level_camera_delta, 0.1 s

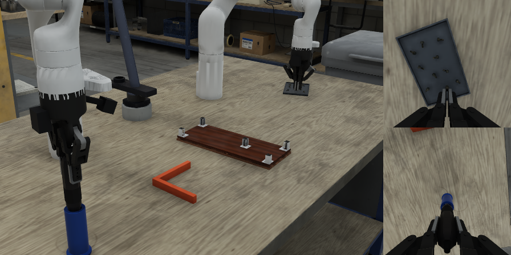R -213 384 742, 1 100 0, 62 0 -78, 28. L 416 532 1732, -1 100 -2, 83 0 -56, 2. Camera 571, 0 38 92, 100 -1 0

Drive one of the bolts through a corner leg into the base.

R500498500500500500472 L500499499500501500501
